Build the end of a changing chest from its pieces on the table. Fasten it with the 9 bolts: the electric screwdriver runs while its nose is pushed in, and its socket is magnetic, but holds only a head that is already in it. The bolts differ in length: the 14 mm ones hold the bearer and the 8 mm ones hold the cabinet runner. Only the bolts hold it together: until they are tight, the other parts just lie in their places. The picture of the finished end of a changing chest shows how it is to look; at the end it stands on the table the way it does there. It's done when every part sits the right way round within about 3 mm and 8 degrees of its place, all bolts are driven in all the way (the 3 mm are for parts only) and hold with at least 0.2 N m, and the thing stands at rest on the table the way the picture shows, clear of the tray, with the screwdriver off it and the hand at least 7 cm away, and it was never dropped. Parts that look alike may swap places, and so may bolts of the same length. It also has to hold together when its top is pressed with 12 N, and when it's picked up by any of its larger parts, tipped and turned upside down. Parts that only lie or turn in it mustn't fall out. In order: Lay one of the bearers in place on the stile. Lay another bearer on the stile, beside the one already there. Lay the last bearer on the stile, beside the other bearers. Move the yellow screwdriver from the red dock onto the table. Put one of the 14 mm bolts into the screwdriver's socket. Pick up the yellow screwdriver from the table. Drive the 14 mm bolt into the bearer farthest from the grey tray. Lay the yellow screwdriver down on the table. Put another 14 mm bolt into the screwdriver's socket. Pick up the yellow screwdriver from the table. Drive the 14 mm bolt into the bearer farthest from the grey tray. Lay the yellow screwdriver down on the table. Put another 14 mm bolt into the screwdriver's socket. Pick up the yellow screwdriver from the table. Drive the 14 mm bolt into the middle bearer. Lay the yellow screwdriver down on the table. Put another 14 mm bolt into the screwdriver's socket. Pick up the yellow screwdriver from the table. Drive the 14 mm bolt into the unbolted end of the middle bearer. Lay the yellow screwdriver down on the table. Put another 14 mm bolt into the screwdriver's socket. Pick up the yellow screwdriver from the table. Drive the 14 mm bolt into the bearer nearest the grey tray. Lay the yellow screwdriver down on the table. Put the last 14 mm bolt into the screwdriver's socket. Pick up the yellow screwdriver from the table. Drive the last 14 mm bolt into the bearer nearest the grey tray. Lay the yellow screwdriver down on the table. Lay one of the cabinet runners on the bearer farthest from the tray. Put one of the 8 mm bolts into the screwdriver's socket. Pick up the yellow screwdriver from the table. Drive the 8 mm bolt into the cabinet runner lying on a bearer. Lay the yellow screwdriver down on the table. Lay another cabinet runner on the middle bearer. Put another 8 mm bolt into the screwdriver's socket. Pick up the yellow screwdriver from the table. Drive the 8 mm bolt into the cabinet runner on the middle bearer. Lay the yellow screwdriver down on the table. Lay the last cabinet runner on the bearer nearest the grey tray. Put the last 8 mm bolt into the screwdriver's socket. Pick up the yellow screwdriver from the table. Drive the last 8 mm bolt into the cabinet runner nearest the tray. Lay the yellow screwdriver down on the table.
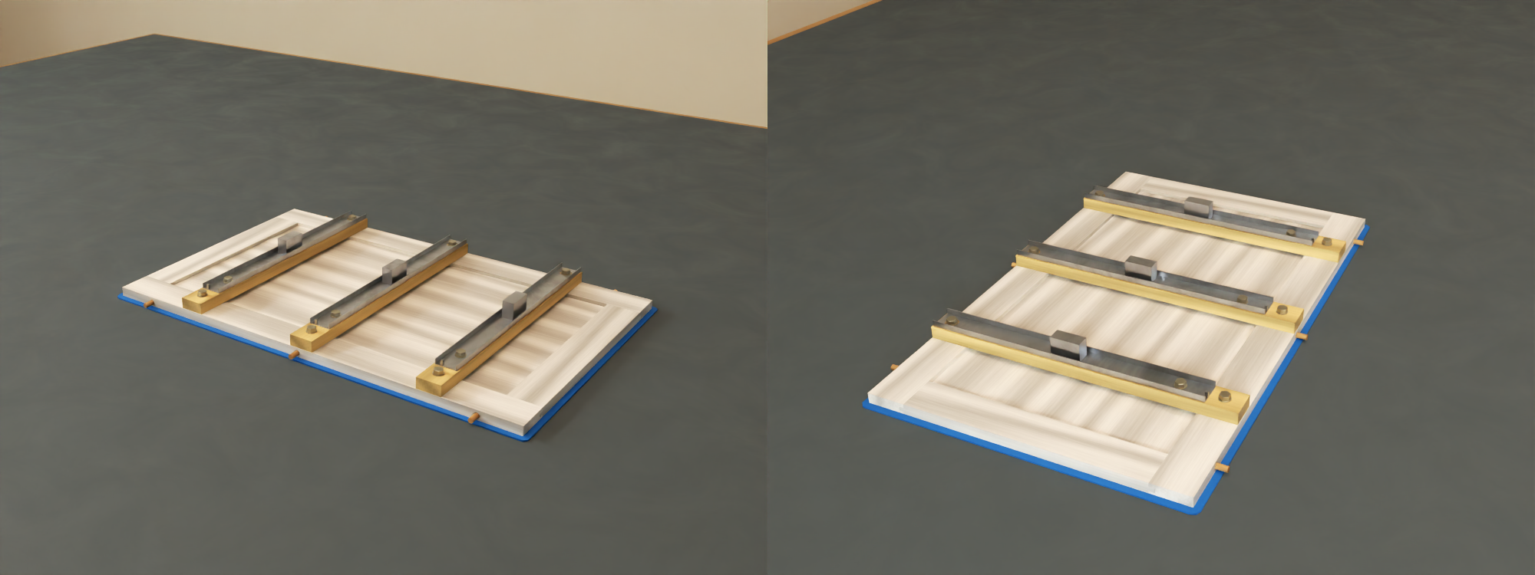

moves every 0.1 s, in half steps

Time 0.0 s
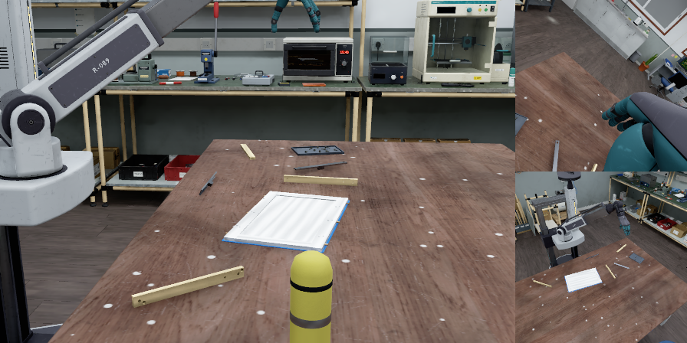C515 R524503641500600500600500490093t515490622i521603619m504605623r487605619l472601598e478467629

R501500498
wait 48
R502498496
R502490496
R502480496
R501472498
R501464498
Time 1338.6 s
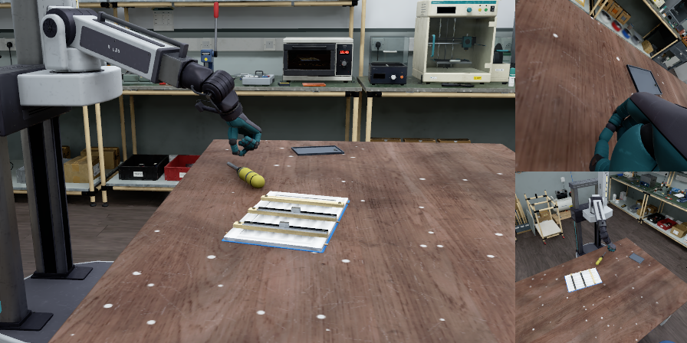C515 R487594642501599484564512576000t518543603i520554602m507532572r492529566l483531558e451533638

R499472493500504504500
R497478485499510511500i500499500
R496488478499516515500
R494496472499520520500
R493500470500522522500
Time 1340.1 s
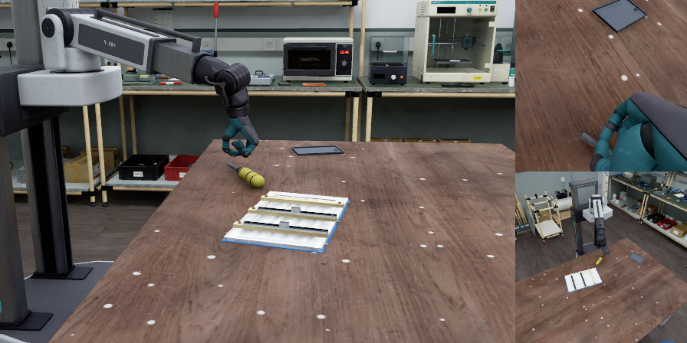C515 R479590623451587501580544540000t518544602i520555603m507532572r492529566l483531558e463529621

R499506497501502503500
hold
hold
hold
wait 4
R502500501
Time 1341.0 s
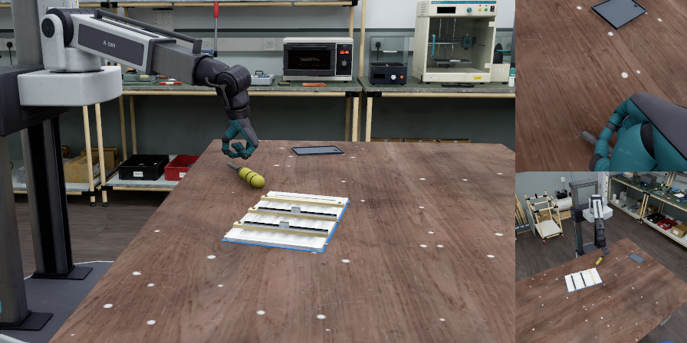C515 R479591622450587502580545540000t519544602i520555602m507532572r492529566l483531558e463530620

R499502506498500504500
R498502513495500509500
R495504518493500514500
R494506521491500518500
R491506522491500518500
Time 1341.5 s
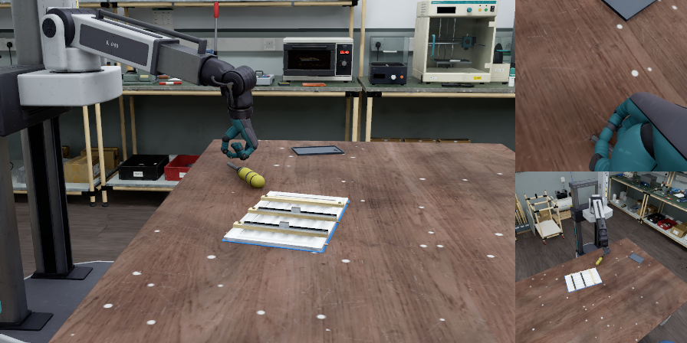C515 R477591627441581497574556537000t519544602i520555602m507532572r492529566l483531558e466531625

R493508523493500519500
R494508521495500515500
R494510520495500511500
R495516515496500507500
R497518510
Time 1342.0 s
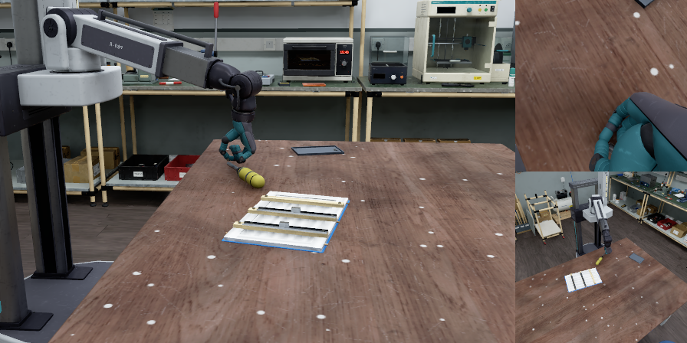C515 R475594631433574494568565534000t519544602i520555602m507532572r492529566l483531558e469533632

R501516503
R502512496
R503506495
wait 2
R501500498
hold
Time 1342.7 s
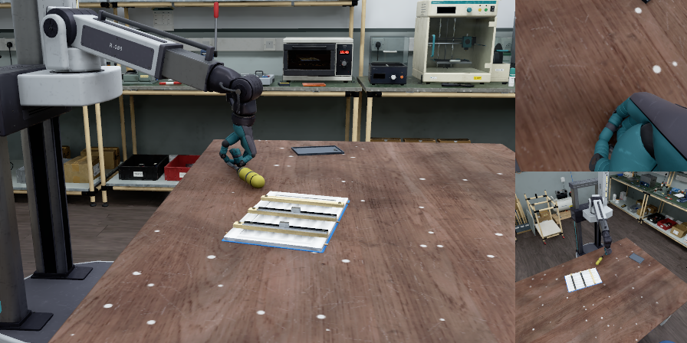C515 R475596631433574494568565534000t519544602i520555602m507532572r492529566l483531558e470536632

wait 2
Rt500503498
R503502499t500505497i501496498m500500499l501500500
R504502497r500500498
Rm500500498l500500499
R502500496r500500497
R502500496
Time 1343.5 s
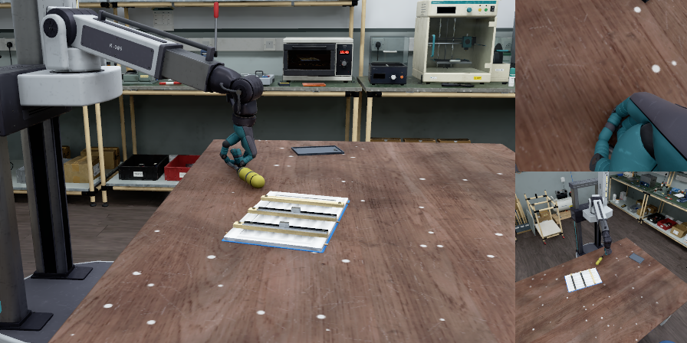C515 R475597630433574494568565534000t518544603i520555602m507532571r492529564l483531557e470536631

hold
R504498497
hold
R501500498503500495500
R499502497506500488500
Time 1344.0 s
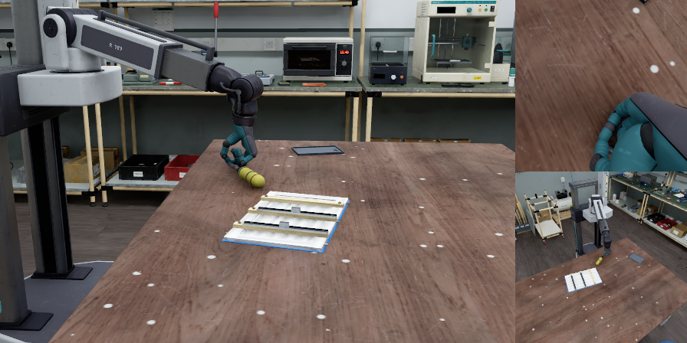C515 R476596630434575494569564535000t518544603i520555603m507532570r492529564l483531557e469535631

R499502497509500482500
R501502498510500480500
R501500498508500479500
R501498498507500481500
R501498498509500482500
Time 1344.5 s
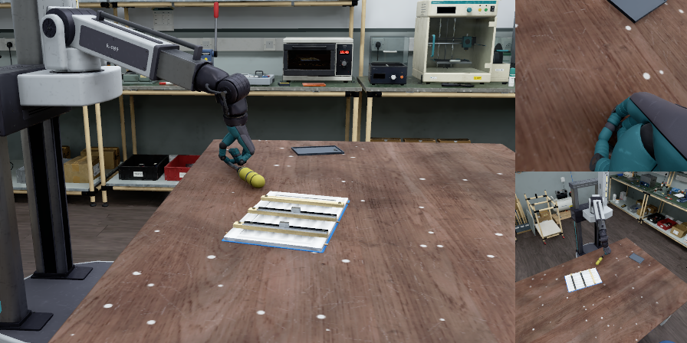C515 R476597630448585500578548539000t518544603i520555603m507532570r492529564l483531557e461535628

R499498497510500480500
R499500497508500479500
R497502496507500481500
R499504497509500482500
R501504498510500480500
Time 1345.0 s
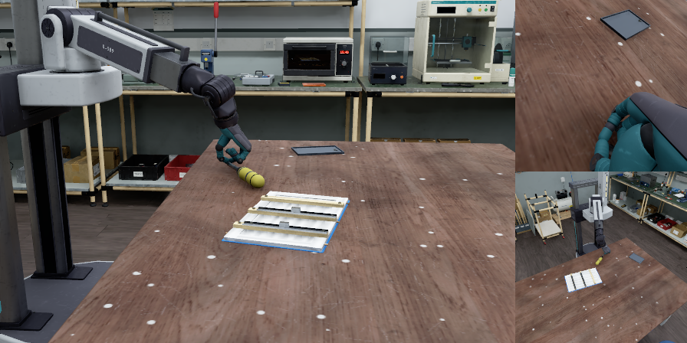C515 R476597630463593507585530543000t518544602i520555603m507532570r492529564l483531556e452536624

R503502499510500480500
R503500499507500481500
R501498498507500481500
R499498497510500480500t500505496
R497502496510500480500
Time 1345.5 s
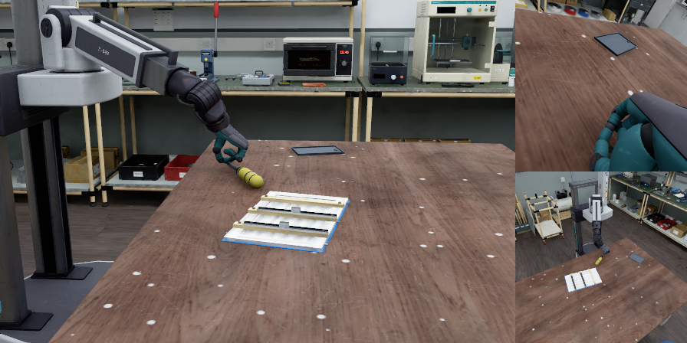C515 R477597630481597515589511544000t519544603i520554602m507532570r492529564l483531556e444538622

R499504497509500482500t500503498i500499500r499500499l501500501
R501504498509500482500m500500503r499500501l501500503
R501504498510502480500m500501504r499500502l501500504
R503504499508502479500m500501505r500501503l501500505
R503502499507500481500
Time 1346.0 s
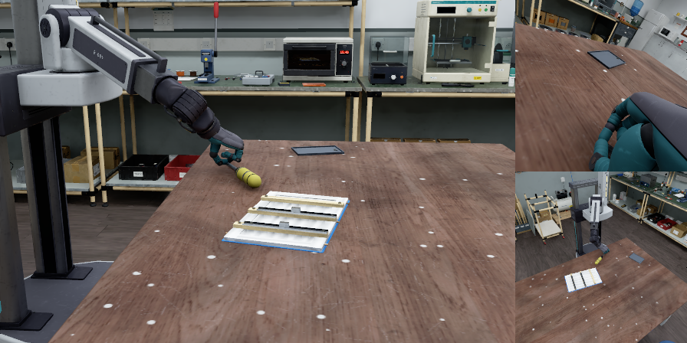C515 R477597630499597523589491544000t519544603i520554602m507533574r492529567l483531559e437543619

R500500500509500482500m500500502r500500501
R498500499510500480500
R499500497510500480500m500500501l500500502
R501502498509500482500
R501504498509500482500
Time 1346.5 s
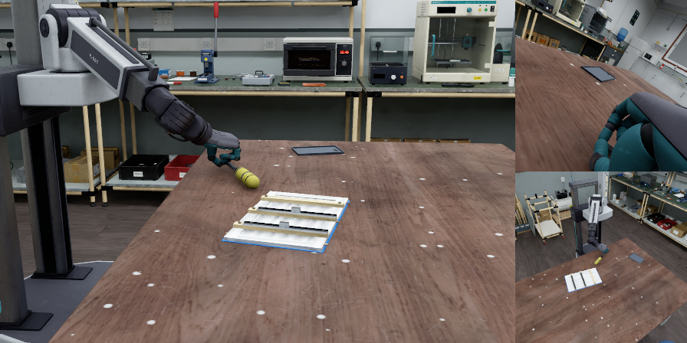C515 R477597630516594530586472542000t519544603i520554602m507533576r492529569l483531561e431548616

R501504498507500481500
R503504499508500479500
R503502499510500480500t499503497
R501500498509500482500
R501500498509500482500
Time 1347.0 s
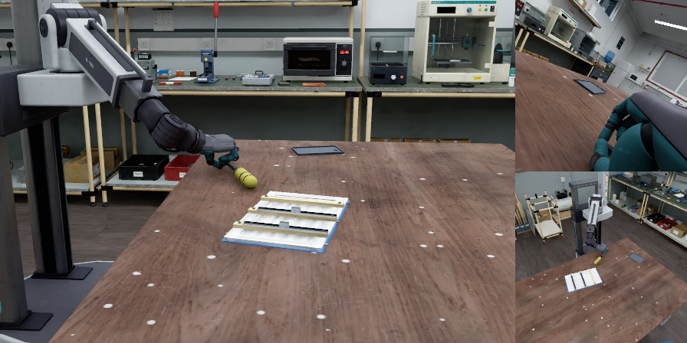C515 R478597630532587537579454539000t519544603i520554602m507533576r492529569l483531562e427555614

R501502498506498488500
R501504498
hold
hold
hold
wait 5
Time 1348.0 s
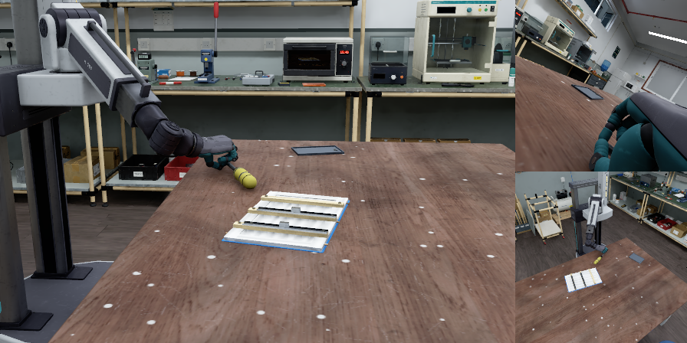C515 R477597630536584540576449539000t519544603i520554602m507533576r492529569l483531562e426558613

R502502501
R502502505m500500499r500500498l501500500
R500500509t499502498m500500498r500500497l501500499
R497500510i499500500
R497500510t500501499m500499500r500500499l501500501
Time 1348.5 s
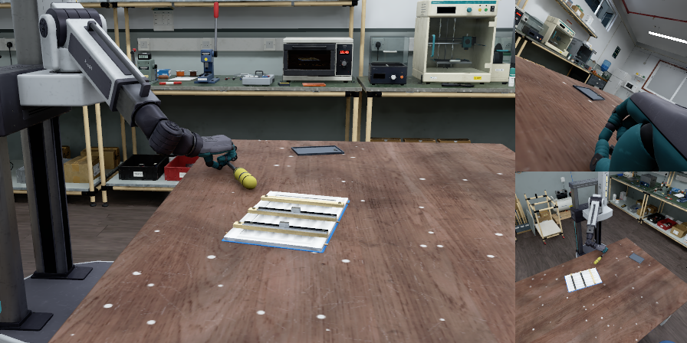C515 R477597632536584540576449539000t518544602i520555603m507533575r492529568l483531560e425558614

R497500510m500500502
R498500508r499500501l500500503
R500500504m500501502r499500501
Rm500501502r499500501l500501503
R500500500t500500499m500501502r500501501
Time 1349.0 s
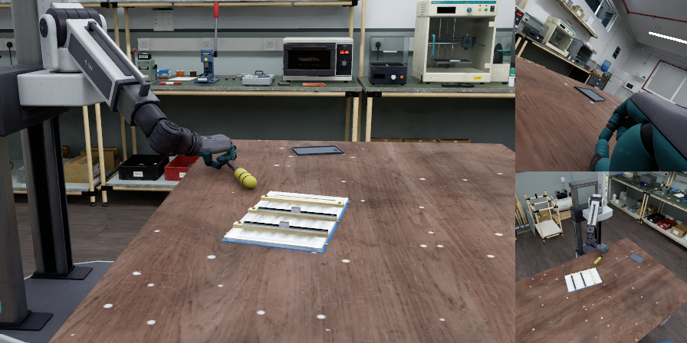C515 R476597634536584540576449539000t518544602i519555603m507534578r492529570l482531563e425557616

Rm500500502
Rl501500502
Rm500500502
R503498499t500502499i500498499m500500501
R503492499t500503499m500500498r500499497l501500499
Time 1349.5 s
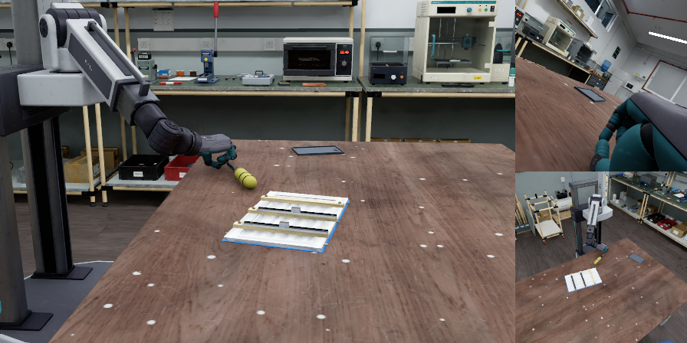C515 R476597633536584540576449539000t518543602i519555603m507534580r492530571l483531564e425557616

R502482501m500499496r500499496l501500497
R502474501499500502500m500499496
R504474497497500505500i501497498m500499496r500499496l501500498
R505480494496502512500m500500497r500500496l501500498
R505488494494502517500m500500497
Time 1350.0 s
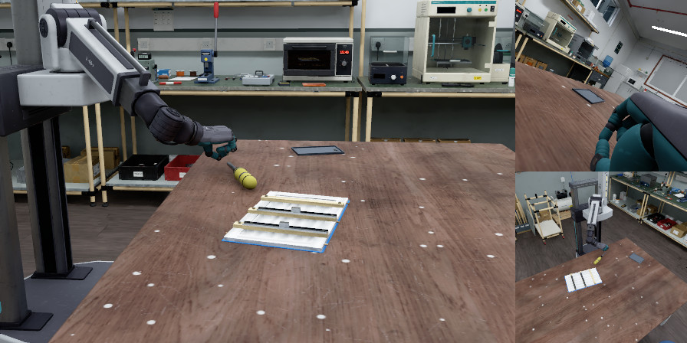C515 R477591633531587538580454539000t518544602i520555603m507533574r492529567l483531559e425551616

R505496494490500520500
R506498492489500521500r499500498
R507498490491500522500
R507498490491500522500
R506500492489500521500
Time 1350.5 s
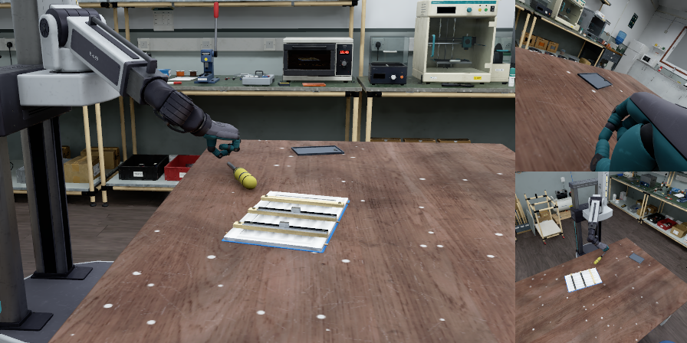C515 R477591630513595530587474543000t518544602i520555603m507533573r492529566l483531559e431543616

R505500494489500521500t501502499
R506498492489500521500
R506500492491500522500
R506500492491500522500
R506500492489500521500
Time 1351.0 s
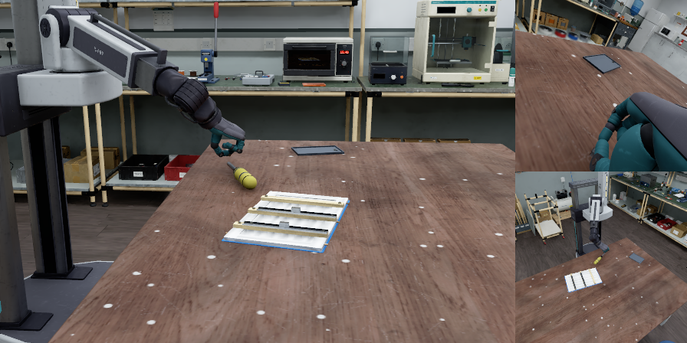C515 R478591628494598521590496544000t518544602i520554603m507533573r492529566l483531559e439537617

R508500493489500521500
R508500493492500521500
R506500492492500521500
R506500492489500521500
R506500492489500521500
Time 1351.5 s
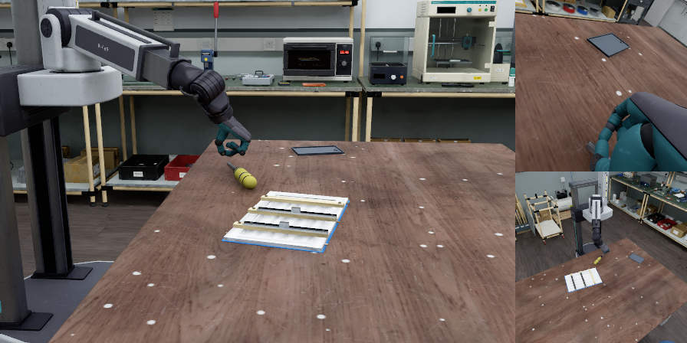C515 R478591625475596512588518543000t518544602i520554603m507533573r492529566l483531559e448532619

R506502492491500522500
R506502492491500522500
R507502490489500521500
R506500492488500523500
R506500492491500522500
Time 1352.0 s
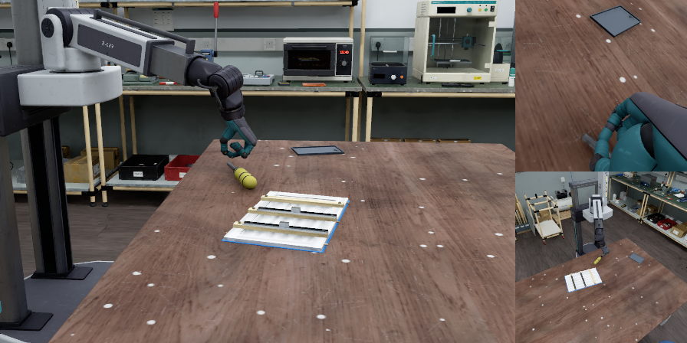C515 R479591623456590504583539540000t518544602i520554603m507533573r492529566l483531559e458530620

R506500496495500515500
R504502497495500509500
hold
hold
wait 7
R500502504500500504500
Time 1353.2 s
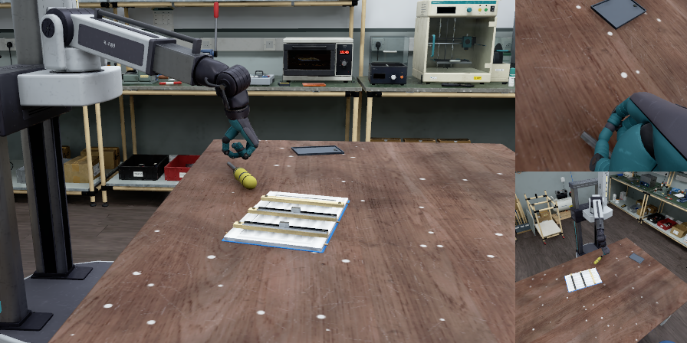C515 R479591622451587501580545539000t518544602i520554603m507533573r492529566l483531559e462530621

R497502510497500510500
R495504515493500514500
R490504520492500516500
R491506522493500519500
R491506522493500519500i500498499
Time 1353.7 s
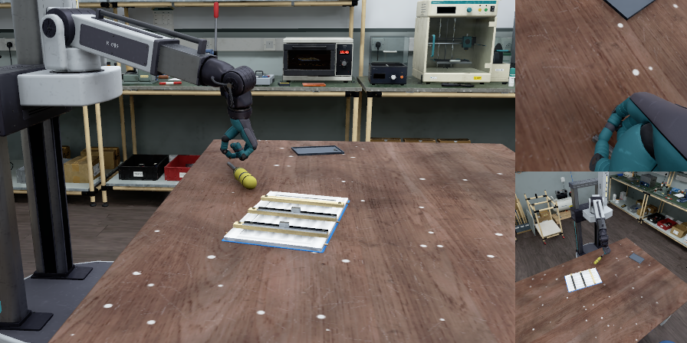C515 R477592627440580497574556537000t518544602i520554602m507533573r492529566l483531559e466531626

R492508521494500517500
R493510519495500515500
R495514515
R499516511
R500516504
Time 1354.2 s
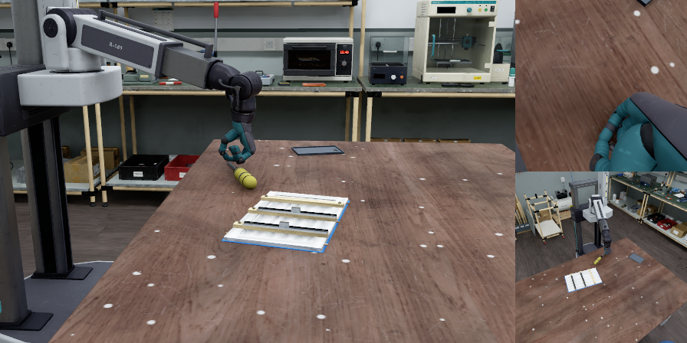C515 R474594631432573494568565534000t518544602i520554603m507533573r492529566l483531559e469534632

R501514498
R502508496
R503504495
hold
hold
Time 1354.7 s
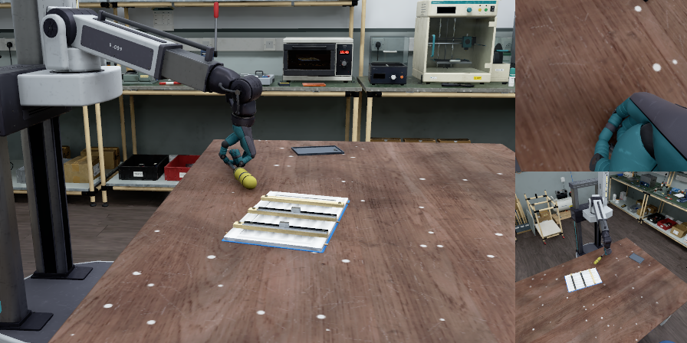C515 R475597630433574494568565534000t518544602i520554603m507533573r492529566l483531559e469536631

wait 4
R503498499499500502500t501504498i501496498m500500499r500500498
Ri501496497m500500498r500500497l500500499
R504500497t501505497
R502500496i500496497m500500498
R502500496l501500500
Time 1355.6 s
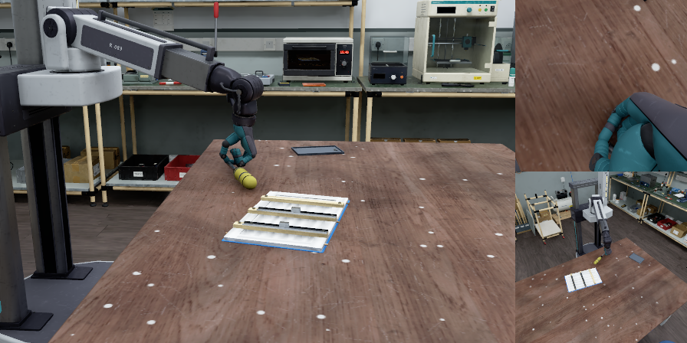C515 R475596630432573494567566534000t519544603i520554602m507533571r492529564l482531557e470536631

hold
R502498496
hold
R501500498502500496500l501500500
R499500497505500489500t499505497
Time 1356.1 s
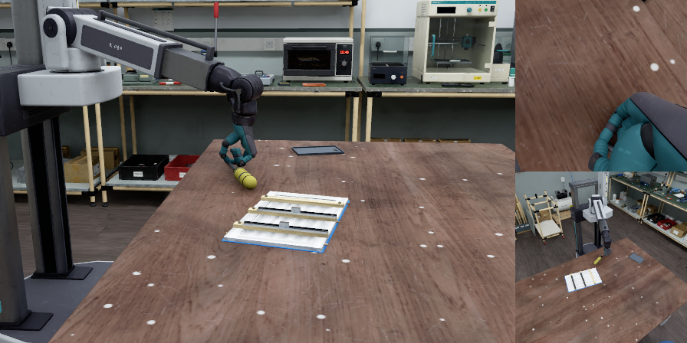C515 R475596630433574494568565534000t520544603i520554602m507533570r492529564l483531557e470535631

R499502497508500484500
R502502496508500479500
R502502496508500479500i501496498
R501500498510500480500t499506496
R501498498510500480500t499503498i500498500m500500501l501500502
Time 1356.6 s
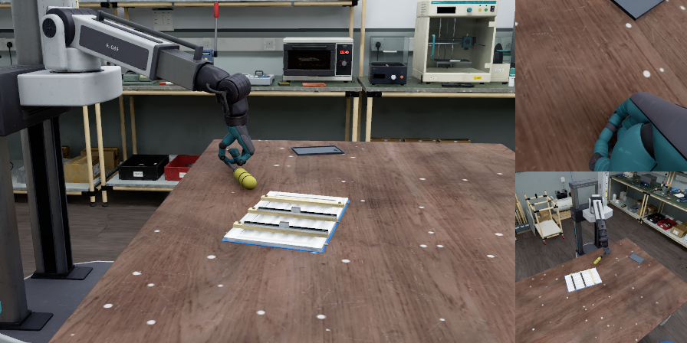C515 R475597629446584500578550539000t519544603i520554602m507533570r492529564l483531557e461535627

R501498498508500479500m500500503r500501501l501500503
R499500497508500479500t500503498i501497498m500500504r499501502l501500504
R497502496509500482500i501496498m500500503r499500501l501500503
R502500501497500505500t500504497i501496497m499500500r499500499l501500501
Rt500505497i500496497m500500498r500500497l501500499
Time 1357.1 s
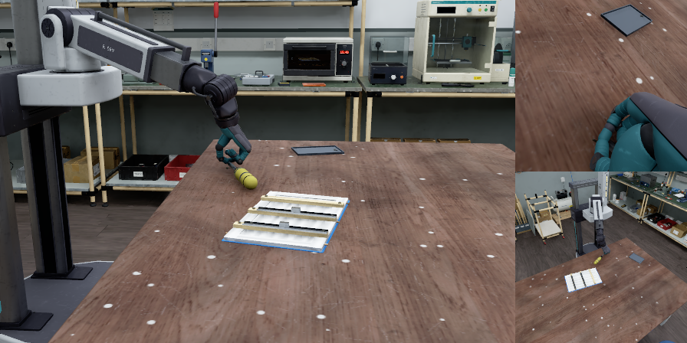C515 R475597629459591505584536542000t518545603i520553602m507533574r492529567l483530559e456535625

Ri500496497m500500497
Rr500500497l501500499
hold
Rm500500499l500501499
R501500503t501504498i501497498
R499500506t500503499i500498499
